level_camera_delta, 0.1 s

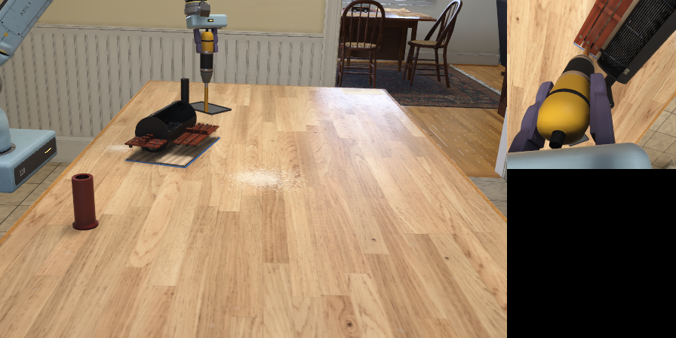R -133 230 1581, 12 97 -23, -87 -1 -50, 36. Base. Camera 488, 1 34 94, 100 -3 0

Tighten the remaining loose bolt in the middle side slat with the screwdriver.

R505515497501500502464
